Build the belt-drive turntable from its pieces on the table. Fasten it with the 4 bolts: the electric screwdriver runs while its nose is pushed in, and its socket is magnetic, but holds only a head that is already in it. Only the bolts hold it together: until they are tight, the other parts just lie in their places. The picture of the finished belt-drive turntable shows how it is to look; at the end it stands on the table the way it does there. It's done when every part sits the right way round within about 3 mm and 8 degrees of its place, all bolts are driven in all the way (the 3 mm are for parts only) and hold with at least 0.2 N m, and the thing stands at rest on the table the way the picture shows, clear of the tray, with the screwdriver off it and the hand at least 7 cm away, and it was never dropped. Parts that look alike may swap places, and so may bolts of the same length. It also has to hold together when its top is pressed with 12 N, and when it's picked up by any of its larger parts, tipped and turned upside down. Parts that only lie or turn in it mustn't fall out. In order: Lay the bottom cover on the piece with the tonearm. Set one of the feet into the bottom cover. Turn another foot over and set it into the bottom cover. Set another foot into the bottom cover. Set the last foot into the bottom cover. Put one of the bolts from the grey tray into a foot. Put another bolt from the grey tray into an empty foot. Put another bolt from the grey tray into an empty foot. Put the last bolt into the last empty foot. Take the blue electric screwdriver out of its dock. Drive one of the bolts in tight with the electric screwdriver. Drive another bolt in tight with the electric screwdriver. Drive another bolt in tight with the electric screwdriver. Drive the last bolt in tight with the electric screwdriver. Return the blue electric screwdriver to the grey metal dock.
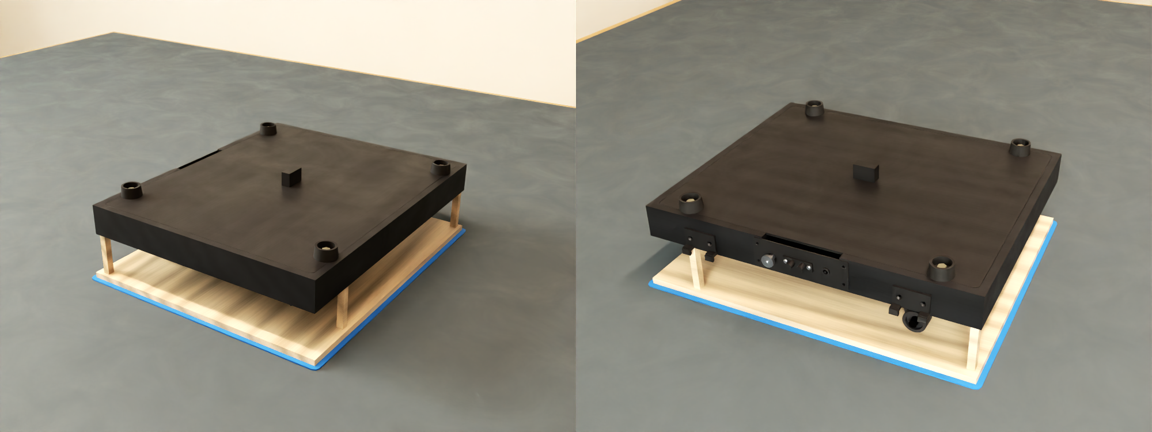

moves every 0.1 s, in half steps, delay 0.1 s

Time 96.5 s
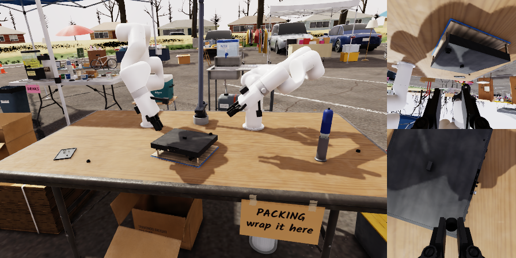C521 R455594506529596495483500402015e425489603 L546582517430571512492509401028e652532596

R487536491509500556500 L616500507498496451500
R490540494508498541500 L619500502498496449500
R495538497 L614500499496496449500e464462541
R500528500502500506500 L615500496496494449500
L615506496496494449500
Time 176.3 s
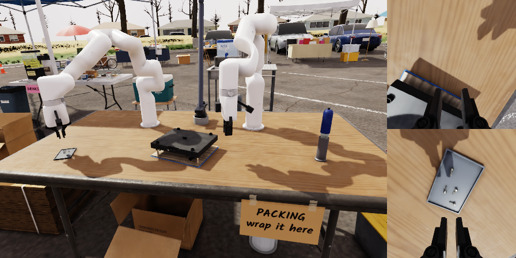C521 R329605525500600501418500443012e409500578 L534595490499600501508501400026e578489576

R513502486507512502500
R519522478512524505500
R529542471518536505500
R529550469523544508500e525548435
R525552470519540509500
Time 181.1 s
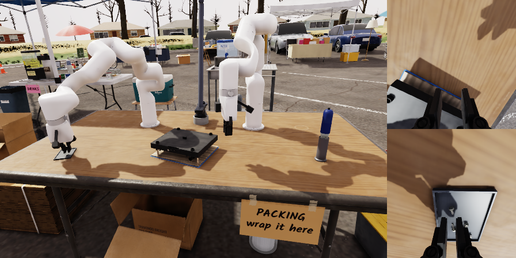C521 R337622516496598522402500479012e415514561 L534595490499600501508501400026e578489576

R500508500
R499508502
R498508501
R500508500
R500506500
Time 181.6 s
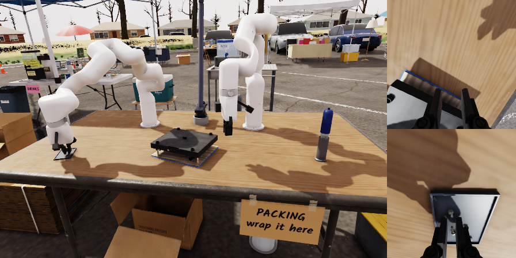C521 R337624516495597523402500479012e414515560 L534595490499600501508501400026e578489576

R500504500
R500504500
R500500500
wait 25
R500502500
R500502500500500500494
R500502500500500500494
R500502500500500500494
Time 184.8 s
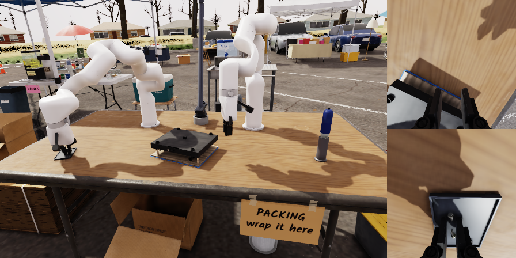C521 R337625516495597522402500479012e414516560 L534595490499600501508501400026e578489576

hold
R501502502500500500494
hold
hold
R500502500
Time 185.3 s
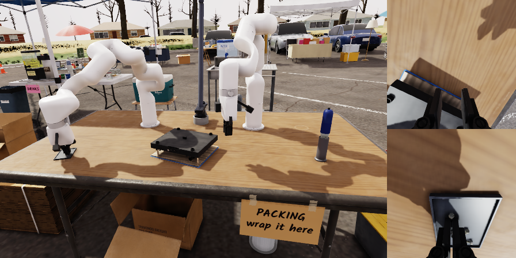C521 R337625516495597522402500479002e414515560 L534595490499600501508501400026e578489576

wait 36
L500500500500500500488
R500494500 L493496504500498500500
R500482500 L481492507500494500500
R510460499499500498500 L466486514501480502500
R525444499498496494500 L454482519502462506500
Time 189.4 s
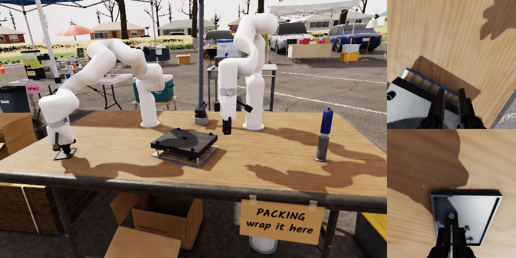C521 R337622516496597522402500479002e415513562 L531594491499600501512501401014e579489576

R556444501496488485500 L450480522504448507500
R583452508494480473500 L449480525506438507500
R598460510492474463500 L450482522507434509500
R604462506488470458500 L448482521507432509500
R608468507484470457500e497468549 L448484521508430508500
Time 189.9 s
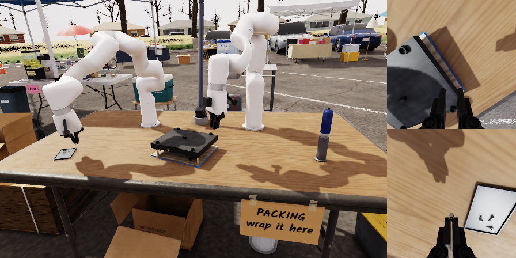C521 R356609517514598517409519463002e416501576 L518589497492600503561507421014e581489576

R607472503479470456500 L450486520508432508500
R611476504477468457500 L451486518510432507500
R607474505475470457500 L449484519513434509500
R612478508472472458500 L449484519513434509500
R610480508468474461500 L450488520514434506500
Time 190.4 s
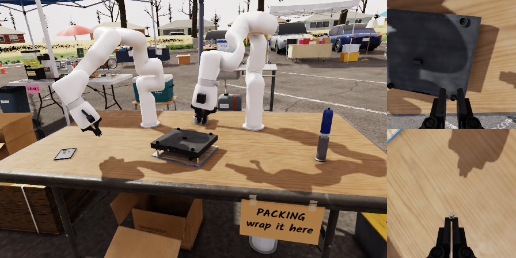C521 R385602519547588507436539434002e415494588 L504585503483598504595518474014e578489577

R610482508466474462500 L450486520514434506500
R610482506464476462500 L450486520517432508500
R607482505462478463500 L452486520519434507500
R609482502461480463500 L448488523519434507500
R606482501459484466500 L450490522521434507500
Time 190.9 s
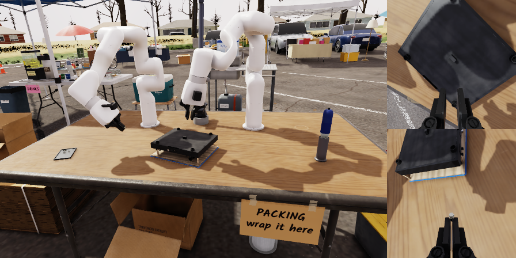C521 R415597521574568495467530411002e416491596 L490581508474596506590522537014e575489578

R610484500457484466500 L448490521521434507500
R610486498460488470500 L449492519523436506500
R614486499466492474500 L448492521524436506500
R601490498477496484500 L449492519524436506500e470504513
R590494495485498492500 L441494521524436506500
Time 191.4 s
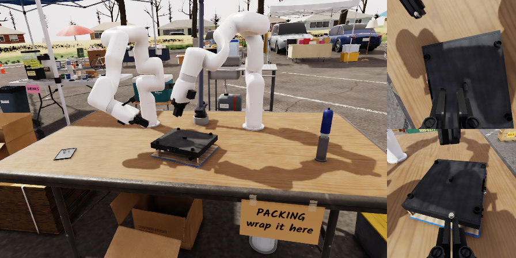C521 R444593521589542486483504402002e418491599 L476579514466594507550512586014e569490580

R565498494 L435502519520450505500
R540500493 L432510515515466502500
R519500495 L442516516509482502500
L463512508502494501500
L485508498
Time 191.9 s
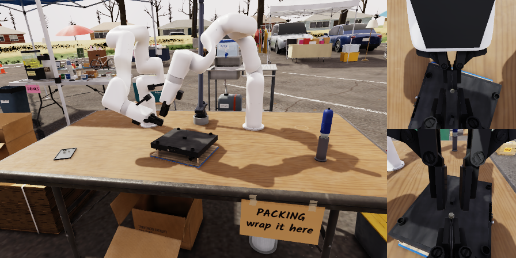C521 R457592519590540485483500401002e420490600 L460581519461592507518500598014e556494584

L494504502
R500500500
hold
hold
hold
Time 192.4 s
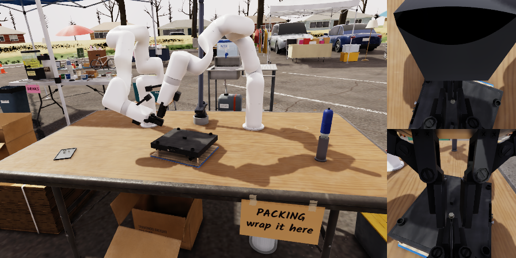C521 R457592519590540485483500401002e420490600 L459581518461592507518500598014e555494584

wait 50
L502506501
L503510503
L501514504
L499512502
L500510500
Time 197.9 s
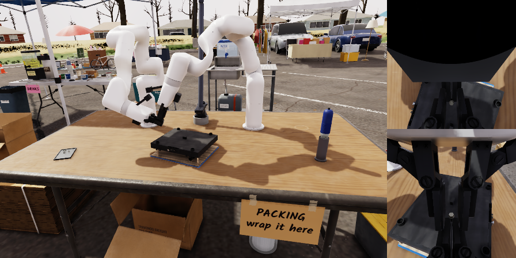C521 R457592519590540485483500401002e420490600 L459584519461592507518500598014e555495584

L500504500
L500502500
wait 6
L500500500500500500486
hold
hold
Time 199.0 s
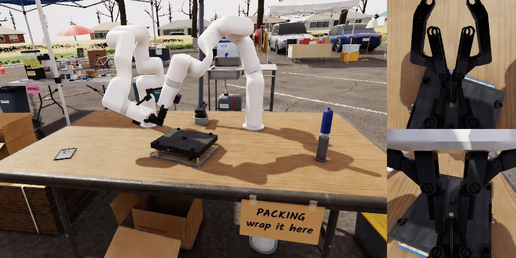C521 R457592519590540485483500401002e420490600 L459585519461592507518500598014e554495584

hold
hold
hold
hold
hold
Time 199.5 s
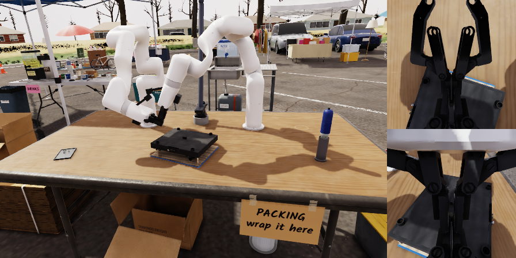C521 R457592519590540485483500401002e420490600 L459585519461592507518500598005e554495584

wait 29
R500500500500500500514
R500500500500500500506
hold
hold
R498500501
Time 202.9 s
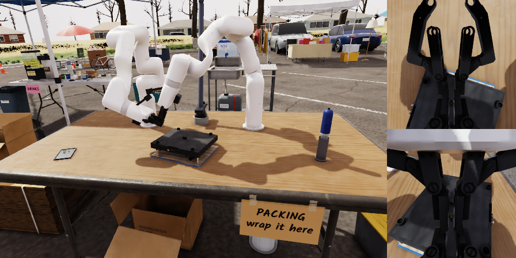C521 R457592519590540485483500401012e420490600 L459585519461592507518500598005e554495584

R488502501
R474504505
R457504508
R447506511
R450504508
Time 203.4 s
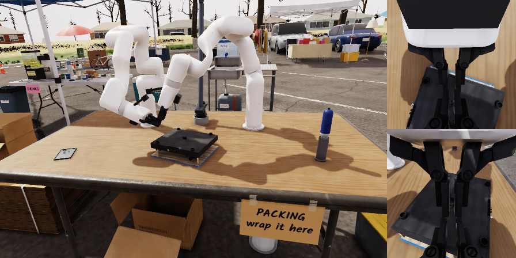C521 R450593521590540484483500402012e419491599 L459585519461592507518500598005e554495584

R462504507
R480502502
R494500502
hold
R500500500
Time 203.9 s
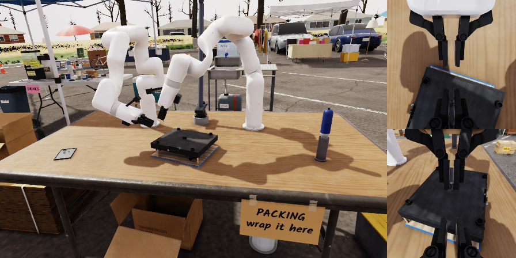C521 R443594522590540485483500401012e418491598 L459585519461592507518500598005e554495584

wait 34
R494500502500500500496 L506500500
R483498505 L516500499
R462500505508504500500 L534500501
R440502502519508501505 L555500503
R426504502535516505500 L578500505
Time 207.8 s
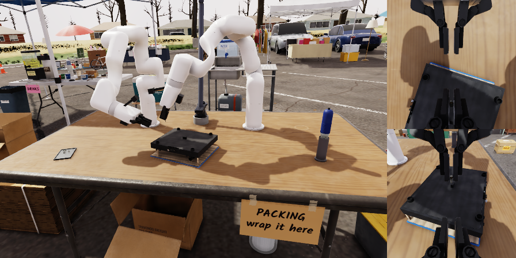C521 R438594523590541485481505402006e416491597 L464585519461592507518500598005e562492583

R427504500550524507500 L595502506502500499500
R437504499558530506500 L603506510
R446506499560534506500 L607508509504500499500
R449506498558534508500 L607514509e622508476
R449504498557536509500 L604522508
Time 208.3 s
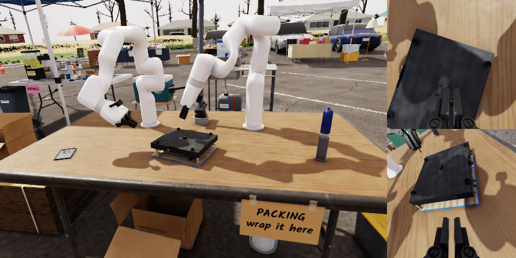C521 R421595523583553485457546423007e415491597 L490586521460591508518499598005e594490575

R451502495555538509500 L597530506501500498500
R451504495554540508500 L591536505503500497500
R449506496554544508500 L578548503e543512506
R448506500552544508500 L550556500
R450506500548544509500 L525552501
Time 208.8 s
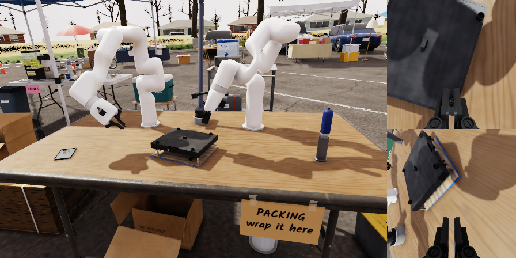C521 R407596522573567486432569475007e414491598 L514596523461592510518497598005e608493576

R448508498549548511500 L511540501
R448508500546550510500 L502524499
R449506498544550510500e507502494
R448508498544552510500 L500502500
R451508497543552511500
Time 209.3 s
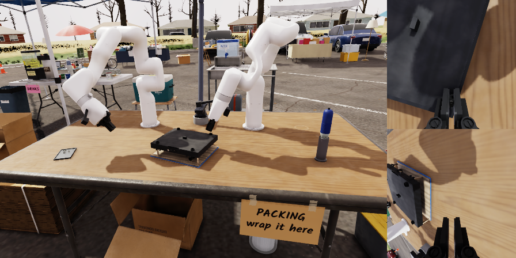C521 R393598521560579487429560537007e415492596 L516603523462592510518497598005e605492575

R446510499539554512500
R449510496536554511500
R447510496536558511500
R447508496534558511500
R451510497532558512500
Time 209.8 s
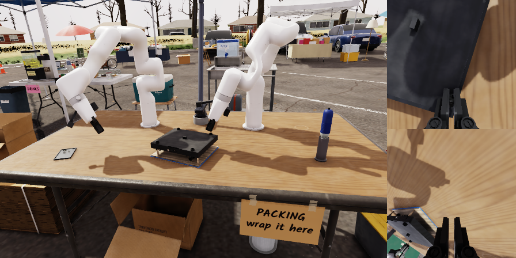C521 R379601521546588490458532585007e415493592 L516603523462592510518497598005e605492575

R449508496530562512500
R452510499529560513500
R449510496525560514500
R447514496525564514500
R449512498522564512500e512512470
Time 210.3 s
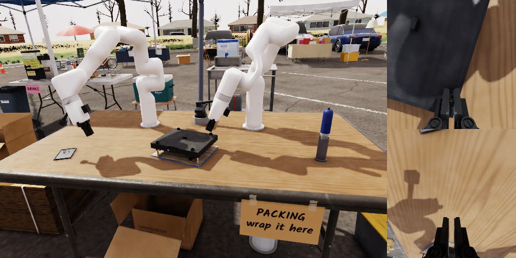C521 R365603520530595492510505599007e416495587 L516603523462592510518497598005e605492575

R449510498518564514500
R449514498516564514500
R449516498515564515500
R451516497513564515500
R445522497511564516500
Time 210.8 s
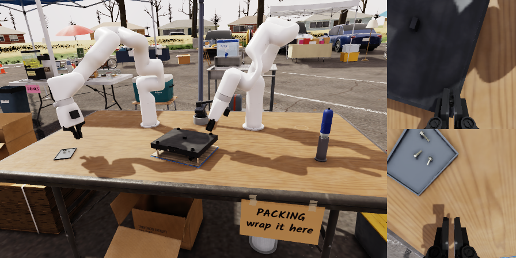C521 R351607519514599495565495576007e419499578 L516603523462592510518497598005e605492575

R438532495509564516500
R441544496506554513500
R453556497502534508500
R472554497501516504500
R491542498
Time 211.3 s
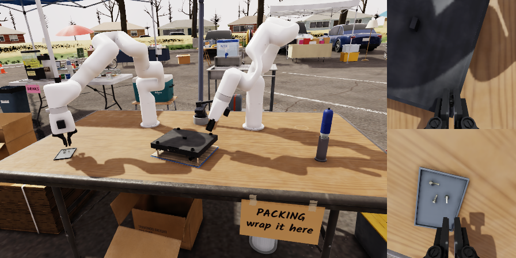C521 R337618518502600498592499539007e417509565 L516603523462592510518497598005e605492575

R498524499
R501510502
hold
hold
hold
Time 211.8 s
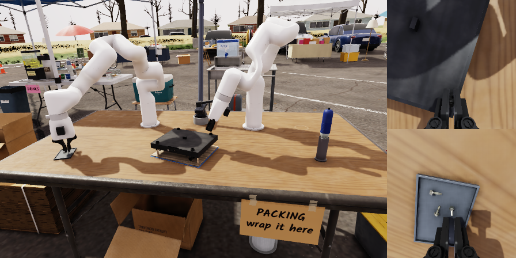C521 R336622518501600498592500538007e417510564 L516603523462592510518497598005e605492575

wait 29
L499504502
L497506505
L499508504
L500506500
hold
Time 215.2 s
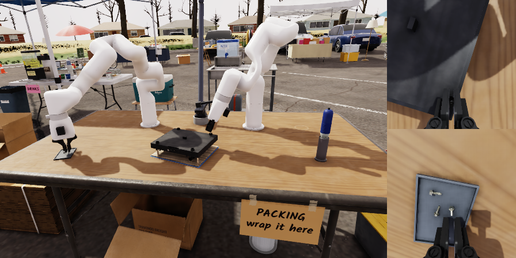C521 R336622518501600498592500538007e417510564 L515604523462592510518497598005e604492574

L500504500
hold
L500502500
L500502500
L500504500
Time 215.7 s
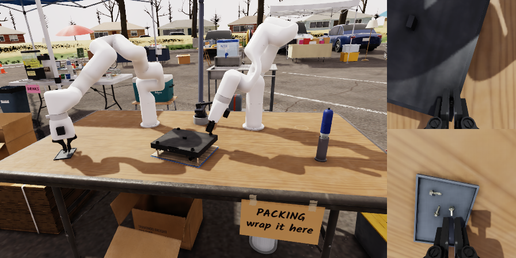C521 R336622518501600498592500538007e417510564 L515605523462592510518497598005e603492574

hold
hold
L500500500
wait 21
L499498498
hold
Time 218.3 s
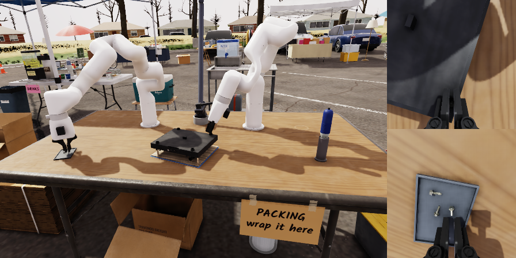C521 R336622518501600498592500538007e417510564 L515606523462592510518497598005e603492574

hold
L500502500
hold
L500502500
L500502500
L500504500
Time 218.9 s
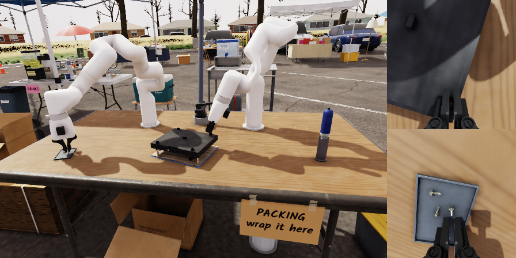C521 R336622518501600498592500538007e417510564 L515606523462592510518497598005e603492573

hold
hold
hold
hold
hold
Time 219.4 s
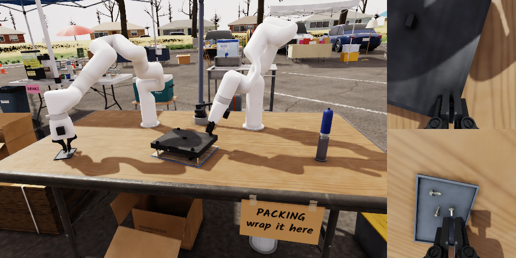C521 R336622518501600498592500538007e417510564 L515606523462592510517497598005e602492573

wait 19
L500500500500500500514
L500500500500500500505
hold
hold
hold
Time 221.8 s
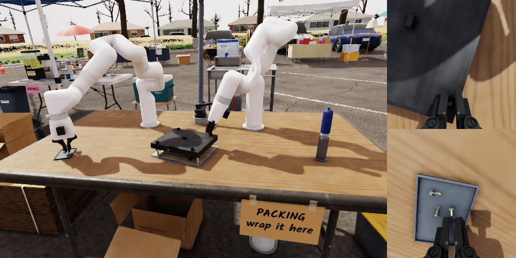C521 R336622518501600498592500538007e417510564 L515606523462592510518497598011e602492573

hold
hold
hold
hold
hold
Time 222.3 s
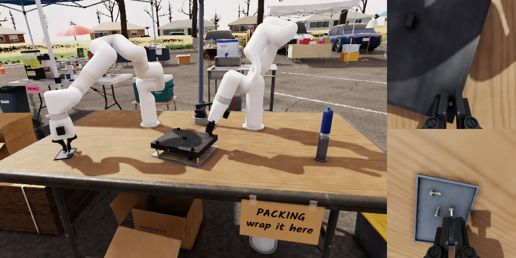C521 R336622518501600498592500538007e417510564 L515606523462592510518497598011e602492573

hold
hold
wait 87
R500502500500498500500
R500506500498494501500
R498508501
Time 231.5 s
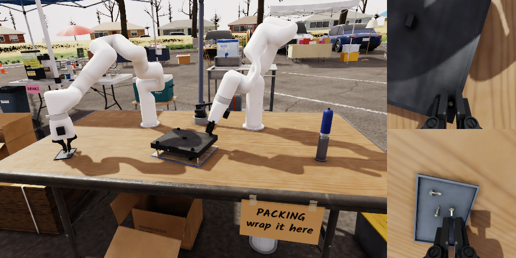C521 R336623518501600497592500540007e416510564 L515606523462592510518497598011e602492573

R501508502
R500508500
R500508500
R498506501
R500504500
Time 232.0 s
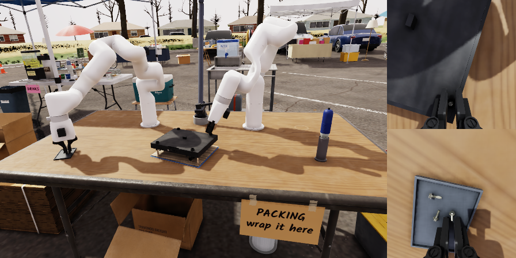C521 R336625518501600497591501540007e416511563 L515606523462592510518497598011e602492573

hold
R501504502
R500504500
R500506500
R500500500 L500500500
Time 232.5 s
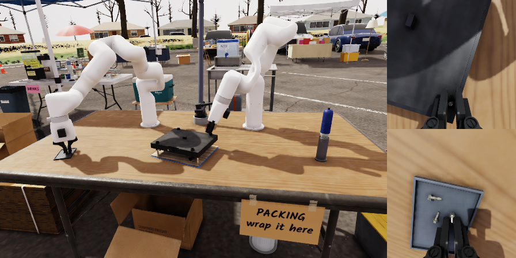C521 R336625518501600497591501541007e416511563 L515606523462592510518497598011e602492573

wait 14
R500502500
R500502500500500500495
hold
hold
hold
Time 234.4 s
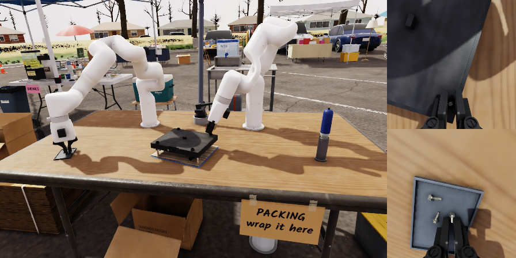C521 R336626518501600497591500541002e416511563 L515606523462592510518497598011e602492573

hold
hold
hold
R500502500
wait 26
R500496500 L500494500
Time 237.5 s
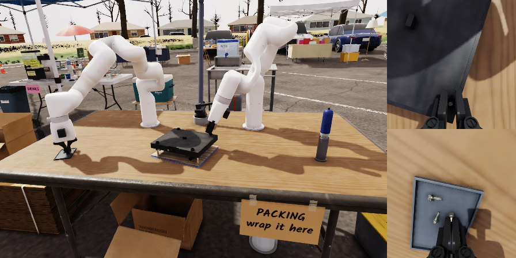C521 R336626518501600497591501541002e416511563 L515606523462592510518497598011e602492573

R500486500 L499484498
R508466500499494498500 L491470496500500500503
R523448502499486496500 L477460498499500498500
R544444502496470493500 L455454496499500496500
R559454502494452487500 L431452491498500492500
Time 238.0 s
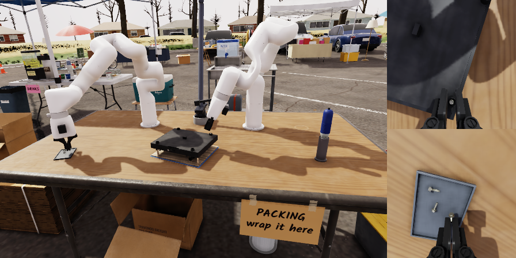C521 R340617518503600496588500548002e418505570 L512599523462592509517497598014e603491576

R565466502493440483500 L413452487497500490500
R565472500489434482500 L403454488497502488500
R561480502486434481500 L404460490497500488500
R557482505484432482500 L394456493495500491500
R557482503481434483500 L398462492495500489500
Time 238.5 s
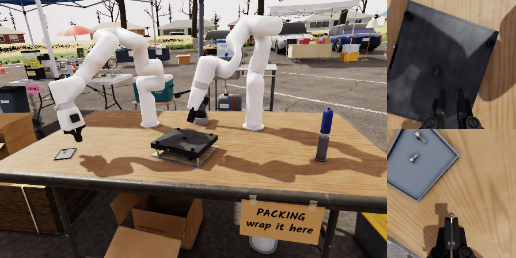C521 R356609519521597493547497588002e416497582 L487587520471596507517498598014e577489579

R557484503479438483500 L397466490495502489500e382522531
R559486502475438484500 L399476495498502492500
R559486502473438485500 L416488497499500496500
R557486503471438485500 L439500497
R559486502468440484500 L457508504
